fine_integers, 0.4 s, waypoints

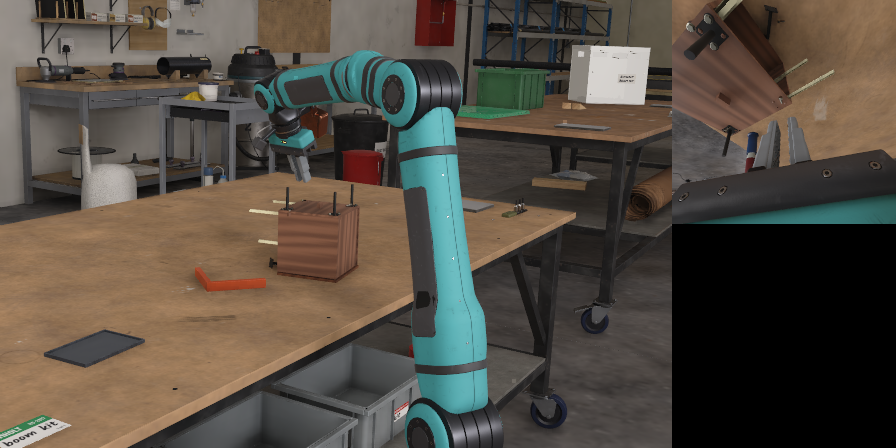R 666 -412 216, -7 -42 -91, 98 -18 0, 12. Base. Camera -501 1337 555, 51 -83 -21, -85 -53 3
66577,-41170,21649,21638,18109,-4751,1185,0,0,0

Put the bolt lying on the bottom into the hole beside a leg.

66542,-41165,16756,20226,15656,-7891,1185,0,19,1
